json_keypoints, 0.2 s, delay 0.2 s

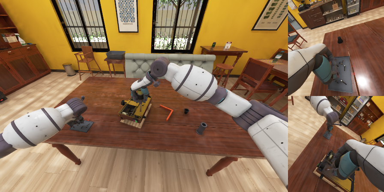R 690 27 260, 4 -5 -100, 26 97 -4, 23, tips 21 31 152, 33 74 154, 8 74 154. L 664 495 47, 23 -6 -97, 21 -97 11, 0, tips 24 -50 133, 28 -67 135, 9 -56 79. Base. Head 0 38. Camera 217 0 662, 79 0 -62, 0 -100 0
{"right": {"points": [684.7, 32.6, 380.1, 684.0, 5.9, 261.1, 695.1, 47.3, 259.5], "thumb": [20.7, 30.8, 152.4], "index": [32.8, 74.2, 153.9], "middle": [8.3, 74.0, 153.8]}, "left": {"points": [635.9, 501.6, 163.6, 665.9, 484.9, 48.2, 661.6, 504.3, 46.0], "thumb": [24.2, -50.1, 132.9], "index": [27.9, -67.2, 135.2], "middle": [8.8, -56.2, 79.0]}, "base": [0.0, 0.0, 0.000], "head": [0.000, 0.664]}

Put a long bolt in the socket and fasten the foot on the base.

{"right": {"points": [684.2, 32.7, 381.5, 685.6, 13.4, 262.3, 692.7, 39.9, 261.2], "thumb": [23.2, 51.8, 147.3], "index": [30.9, 63.0, 150.0], "middle": [8.2, 65.9, 149.8]}, "left": {"points": [643.5, 495.2, 179.7, 679.1, 465.6, 68.5, 680.6, 485.8, 65.5], "thumb": [25.1, -53.8, 131.6], "index": [28.6, -63.8, 133.0], "middle": [8.8, -56.2, 78.9]}, "base": [0.0, 0.2, 0.000], "head": [-0.002, 0.666]}
